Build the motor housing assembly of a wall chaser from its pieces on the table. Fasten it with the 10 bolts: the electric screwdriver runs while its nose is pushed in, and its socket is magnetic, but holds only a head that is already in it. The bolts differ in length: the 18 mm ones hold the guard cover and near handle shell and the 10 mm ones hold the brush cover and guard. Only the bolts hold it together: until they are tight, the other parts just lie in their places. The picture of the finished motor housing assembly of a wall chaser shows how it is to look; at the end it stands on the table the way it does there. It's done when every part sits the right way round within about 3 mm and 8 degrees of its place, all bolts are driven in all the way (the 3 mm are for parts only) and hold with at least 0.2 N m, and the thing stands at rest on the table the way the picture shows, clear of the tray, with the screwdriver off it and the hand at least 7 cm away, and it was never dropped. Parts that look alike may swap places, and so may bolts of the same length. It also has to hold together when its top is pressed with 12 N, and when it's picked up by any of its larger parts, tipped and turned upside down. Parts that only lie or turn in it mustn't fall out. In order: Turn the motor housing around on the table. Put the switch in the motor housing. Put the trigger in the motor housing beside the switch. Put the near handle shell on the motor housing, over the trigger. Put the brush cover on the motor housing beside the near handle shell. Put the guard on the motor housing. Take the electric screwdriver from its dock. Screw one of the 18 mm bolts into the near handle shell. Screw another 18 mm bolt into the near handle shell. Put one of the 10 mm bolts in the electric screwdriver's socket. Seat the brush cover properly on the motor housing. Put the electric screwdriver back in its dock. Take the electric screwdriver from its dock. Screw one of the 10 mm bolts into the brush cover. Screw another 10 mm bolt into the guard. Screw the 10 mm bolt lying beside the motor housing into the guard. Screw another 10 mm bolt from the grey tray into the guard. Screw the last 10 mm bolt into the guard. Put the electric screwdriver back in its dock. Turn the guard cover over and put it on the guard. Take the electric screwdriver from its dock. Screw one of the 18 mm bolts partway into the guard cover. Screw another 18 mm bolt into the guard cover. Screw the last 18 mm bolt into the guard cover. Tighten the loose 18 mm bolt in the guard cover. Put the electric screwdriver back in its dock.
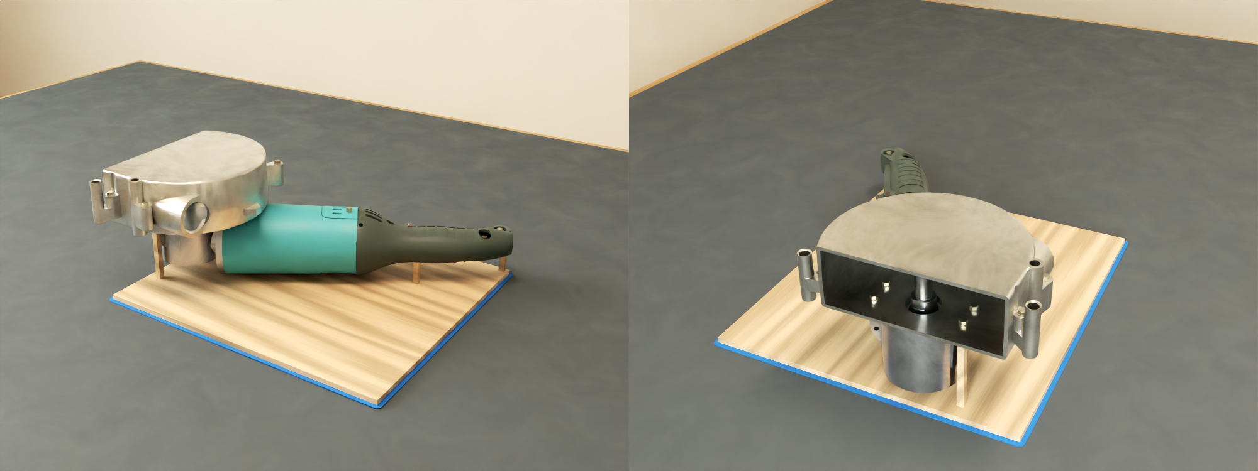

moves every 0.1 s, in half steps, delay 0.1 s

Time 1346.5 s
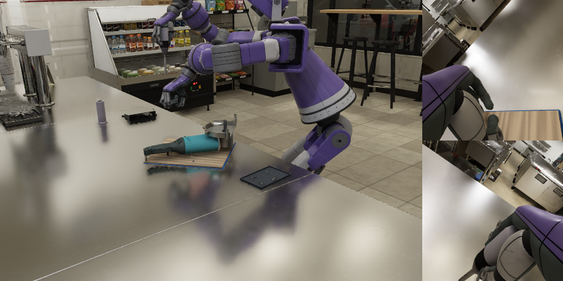C520 R444549717498600496418495444029t515523624i524567625m506567625r490543555e511553757 L461606630503599486595501530003t518466606i518439608m506457574r490459566e512548574

L508504482465542464500
L509504484466544466500e485482516
L509504484468542465500
L510506481469542462500
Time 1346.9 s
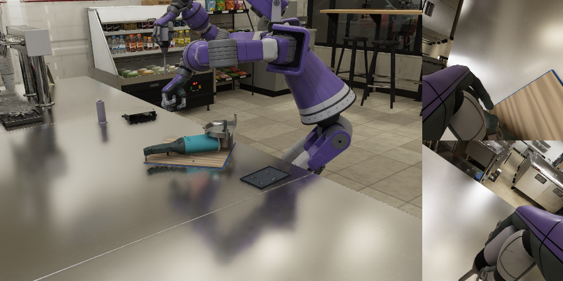C520 R444549717498600496417496444029t515523624i524567625m506567625r490543555e511554757 L463606624521586454597475497003t518466606i518439608m506457574r490459566e508544578

L508504482474544463500
L512508481475546460500
L512506481477544460500
L510506481477544460500e490490514
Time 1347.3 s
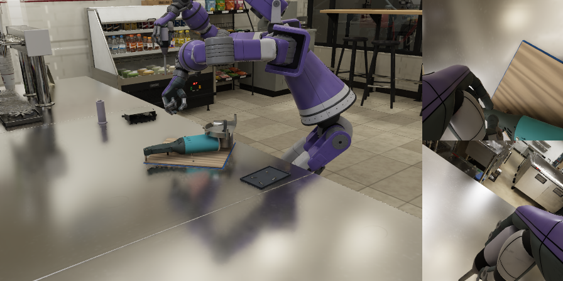C520 R444549716498600495418495444029t515523624i524567625m506567625r490543555e511554757 L466607620525571434583450477003t518466606i518439608m506457574r490459566e506543580

L511504479481546460500
L513506478483546459500
L517510477484546457500
L515504477486546456500
